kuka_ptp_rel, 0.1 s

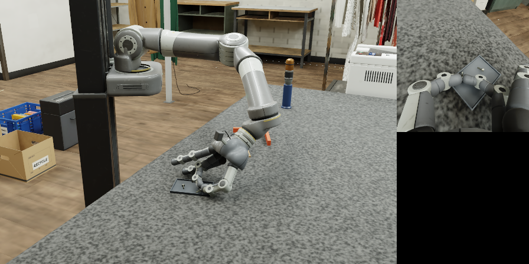R joints 13 89 -70 78 13 70 152, 276 -584 775, -69 -31 -66, -49 86 10, 0, tips 0 -14 158, 30 120 161, 0 9 161, -30 121 160. Torso joints 705. Base. Camera 195 -1605 1339, 7 93 -36, 100 -7 0

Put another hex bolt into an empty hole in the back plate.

PTP_REL {A1 -0.01, A2 -0.42, A3 0.10, A4 0.04, A5 -0.47, A6 0.11, A7 0.04}
SET_index({index_x 0.0, index_y -1.0, index_z 0.9})
SET_middle({middle_x 0.0, middle_y -0.9, middle_z -0.1})
SET_ring({ring_x 0.0, ring_y -1.3, ring_z 0.6})
SET_torso({t1 2.3})
